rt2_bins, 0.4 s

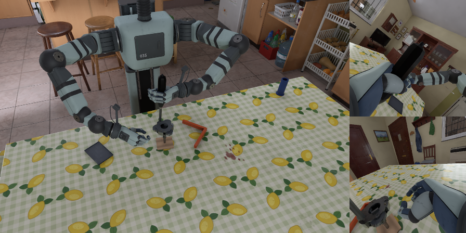R 522 -130 140, -24 85 -47, 96 27 0, 7, tips 14 25 91, 15 54 91, 5 36 62, -8 34 55. L 415 -82 278, -49 -87 6, -87 49 -4, 0, tips 12 -49 97, 18 -43 103, 4 -41 103, -11 -41 102. Base. Camera 1211 -264 882, -69 25 -68, 34 94 1

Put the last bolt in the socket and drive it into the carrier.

0 128 128 128 128 128 128 231 128 128 128 128 128 128 128 128 128 128 128 128 129 117 125 142 130 129 255 128 128 128 128 128 128 128 128 128 128 128 128 128 128 128
